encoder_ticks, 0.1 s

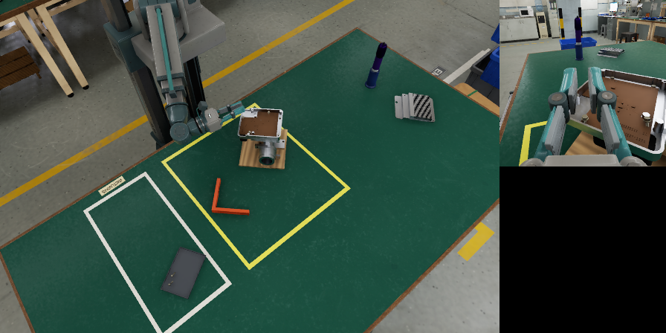R joints 27 66 24 24 91 -105 67, 519 5 184, 25 96 12, 97 -25 -1, 12. Torso joints 635. Base. Camera 1283 -489 1185, -45 31 -84, 62 78 -5
2360,2798,24,24,3087,859,2813,12,635,0,0,2048

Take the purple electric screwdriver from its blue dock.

2360,2832,19,19,3098,859,2848,12,635,0,0,2048
